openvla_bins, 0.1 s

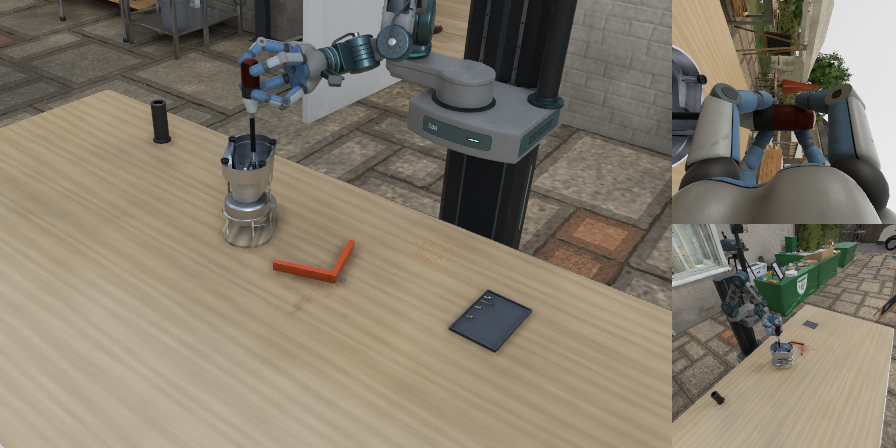R -166 -288 1452, -84 29 -46, -37 -92 10, 49, tips 0 -34 156, 33 0 156, 0 34 156, -34 0 156. Base. Camera 888, 3 -84 -54

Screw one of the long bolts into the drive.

128 128 127 128 128 128 55 128 128 128 128 128 128 128 128 128 128 128 128 128 128 128
